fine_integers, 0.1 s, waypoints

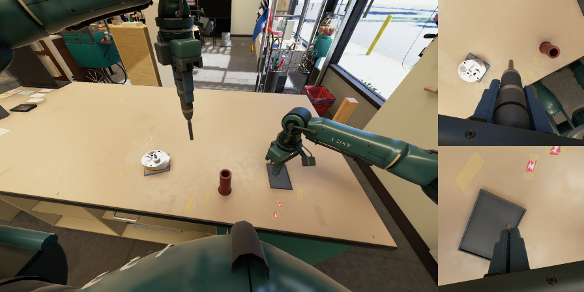R 472 -145 53, -7 2 -100, -66 75 6, 2. L 472 147 323, -1 1 -100, -71 -71 0, 32. Base. Camera 111 11 500, 72 10 -69, 14 -99 0
47152,-14451,5303,10857,-28850,-656,192,47210,14733,32339,-28957,12013,167,3197,0,0,0

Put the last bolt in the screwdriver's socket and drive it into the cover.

46609,-10488,6303,6439,-27716,-3141,287,47279,14827,32699,-28967,12021,164,2,0,71,1
